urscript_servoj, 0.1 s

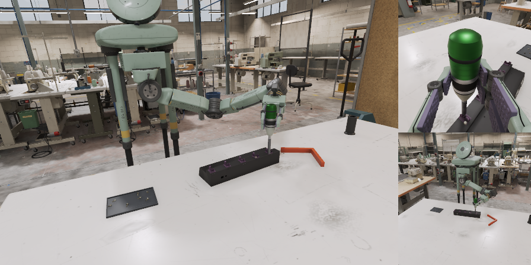R joints -86 65 57 79 61 78 59, 743 323 178, 67 -67 -33, -71 -71 0, 37. Torso joints 605. Base. Camera 1355 -198 429, -87 35 -34, 39 92 -6
servoj([-1.5038, 1.1380, 0.9912, 1.3732, 1.0643, 1.3687, 1.0317])
rq_move(177)
set_torso([0.605])
set_base([0.000, 0.000, 0.0000])

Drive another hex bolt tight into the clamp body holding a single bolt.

servoj([-1.5037, 1.1418, 0.9930, 1.3750, 1.0658, 1.3695, 1.0255])
rq_move(212)
set_base([0.000, 0.000, 0.0001])
